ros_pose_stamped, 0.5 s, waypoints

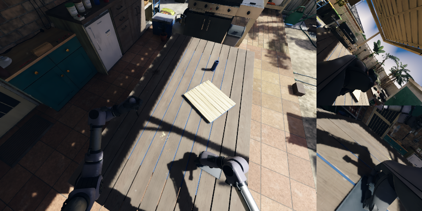R 270 -274 763, 0 1 -100, 35 93 1, 8, tips 15 30 108, 22 62 110, 5 44 74, -11 40 66, -27 38 59. L 515 75 1065, -35 -93 12, -94 34 -8, 0, tips 35 -63 103, 21 -37 69, 5 -36 68, -11 -32 63, -26 -33 57. Base. Head 0 60. Camera 227 0 1568, 50 0 -87, 0 -100 0
right_pose: {position: {x: 0.2695, y: -0.2741, z: 0.7632}, orientation: {x: -0.180, y: -0.984, z: -0.003, w: 0.002}}
right_gripper: {position: 0.0078}
right_thumb: {thumb_x: 0.0153, thumb_y: 0.0304, thumb_z: 0.1081}
right_index: {index_x: 0.0223, index_y: 0.0625, index_z: 0.1102}
right_middle: {middle_x: 0.0050, middle_y: 0.0438, middle_z: 0.0742}
right_ring: {ring_x: -0.0113, ring_y: 0.0404, ring_z: 0.0660}
right_little: {little_x: -0.0271, little_y: 0.0377, little_z: 0.0594}
left_pose: {position: {x: 0.5146, y: 0.0747, z: 1.0649}, orientation: {x: 0.358, y: -0.561, z: 0.449, w: 0.597}}
left_gripper: {position: 0.0000}
left_thumb: {thumb_x: 0.0351, thumb_y: -0.0629, thumb_z: 0.1034}
left_index: {index_x: 0.0211, index_y: -0.0370, index_z: 0.0689}
left_middle: {middle_x: 0.0050, middle_y: -0.0361, middle_z: 0.0682}
left_ring: {ring_x: -0.0107, ring_y: -0.0324, ring_z: 0.0627}
left_little: {little_x: -0.0261, little_y: -0.0328, little_z: 0.0570}
base: {forward: 0.0000, left: 0.0000, turn_left: 0.000}
head: {pan: -0.002, tilt: 1.048}

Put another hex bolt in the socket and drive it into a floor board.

right_pose: {position: {x: 0.2656, y: -0.2792, z: 0.7621}, orientation: {x: -0.180, y: -0.984, z: -0.003, w: 0.002}}
right_gripper: {position: 0.0077}
right_thumb: {thumb_x: 0.0154, thumb_y: 0.0304, thumb_z: 0.1081}
right_index: {index_x: 0.0222, index_y: 0.0632, index_z: 0.1098}
right_middle: {middle_x: 0.0050, middle_y: 0.0438, middle_z: 0.0738}
right_ring: {ring_x: -0.0114, ring_y: 0.0405, ring_z: 0.0656}
right_little: {little_x: -0.0273, little_y: 0.0377, little_z: 0.0587}
left_pose: {position: {x: 0.5148, y: 0.0746, z: 1.0654}, orientation: {x: 0.359, y: -0.562, z: 0.448, w: 0.596}}
left_thumb: {thumb_x: 0.0344, thumb_y: -0.0647, thumb_z: 0.1021}
left_index: {index_x: 0.0181, index_y: -0.0450, index_z: 0.0560}
left_middle: {middle_x: 0.0090, middle_y: -0.0440, middle_z: 0.0582}
left_ring: {ring_x: -0.0087, ring_y: -0.0441, ring_z: 0.0554}
left_little: {little_x: -0.0241, little_y: -0.0418, little_z: 0.0490}
base: {forward: 0.0001, left: 0.0000, turn_left: 0.000}
